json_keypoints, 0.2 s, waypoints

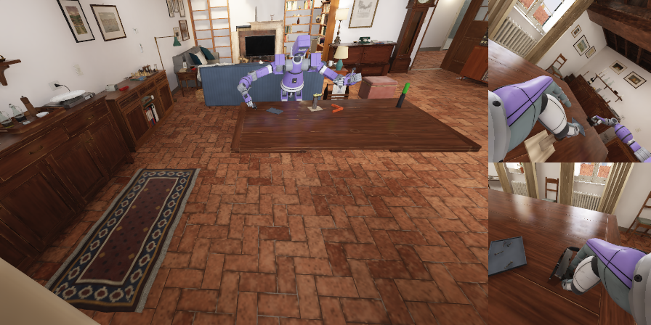R 556 -463 808, -5 45 -89, 99 10 0, 7, tips 15 33 124, 15 64 125, 7 45 63, -10 43 56. L 522 293 1019, -27 -95 -13, -96 28 -2, 24, tips 15 -20 124, 15 -74 125, 6 -44 75, -10 -40 66. Base. Camera 2536 -363 1571, -80 -9 -59, -7 100 -5
{"right": {"points": [561.6, -516.5, 915.2, 542.4, -464.3, 808.0, 568.9, -461.6, 807.9], "thumb": [15.3, 32.9, 124.0], "index": [15.3, 64.5, 125.1], "middle": [6.9, 44.6, 63.1], "ring": [-9.9, 42.5, 55.9]}, "left": {"points": [554.5, 407.6, 1035.4, 500.5, 299.4, 1018.9, 543.2, 287.1, 1019.6], "thumb": [15.1, -19.6, 124.0], "index": [15.1, -74.4, 125.4], "middle": [6.2, -43.6, 74.5], "ring": [-9.9, -40.0, 65.7]}, "base": [0.0, 0.0, 0.000]}

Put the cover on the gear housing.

{"right": {"points": [561.6, -516.7, 941.1, 545.7, -464.0, 834.0, 565.6, -461.9, 834.0], "thumb": [16.3, 45.7, 120.2], "index": [17.2, 51.9, 121.3], "middle": [6.9, 44.4, 63.6], "ring": [-9.8, 42.5, 55.6]}, "left": {"points": [554.1, 407.6, 1034.8, 500.2, 299.3, 1018.5, 543.2, 287.0, 1019.4], "thumb": [15.2, -19.9, 124.2], "index": [15.0, -74.4, 125.3], "middle": [6.1, -43.4, 75.1], "ring": [-9.9, -39.9, 65.8]}, "base": [0.0, 0.2, 0.000]}
